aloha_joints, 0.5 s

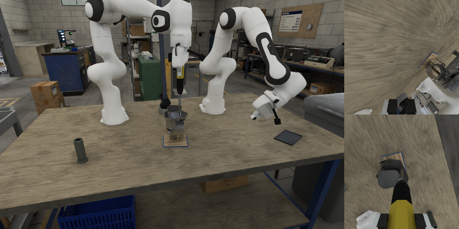R joints 44 -4 -3 115 0 69 -24, 466 -11 1150, 0 0 -100, 90 -43 0, 30. L joints 0 14 -16 133 44 68 -26, 502 378 903, -18 -66 -73, 41 -72 56, 11. Camera 1310 -239 1325, -89 20 -40, 22 98 -1
[0.008, 0.252, -0.280, 2.314, 0.776, 1.180, -0.446, 0.13, 0.760, -0.076, -0.049, 2.009, -0.004, 1.208, -0.417, 0.38]

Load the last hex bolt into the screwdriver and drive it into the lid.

[0.062, 0.303, -0.374, 2.282, 0.666, 1.004, 0.171, 0.13, 0.760, -0.077, -0.049, 2.007, -0.003, 1.211, -0.417, 0.00]
